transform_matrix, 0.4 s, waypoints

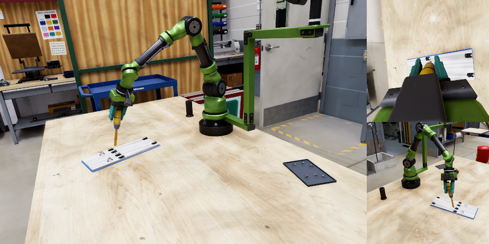R 465 -70 153, 33 -36 -87, -94 -22 -26, 34. Camera 621 1013 473, -38 -86 -33, -90 43 -8
matrix: 0.101 -0.939 0.329 0.465 -0.908 -0.223 -0.356 -0.070 0.407 -0.263 -0.875 0.153; gripper: 0.034

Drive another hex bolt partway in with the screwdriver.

matrix: 0.210 -0.970 0.126 0.480 -0.881 -0.243 -0.407 -0.043 0.425 -0.025 -0.905 0.155; gripper: 0.000
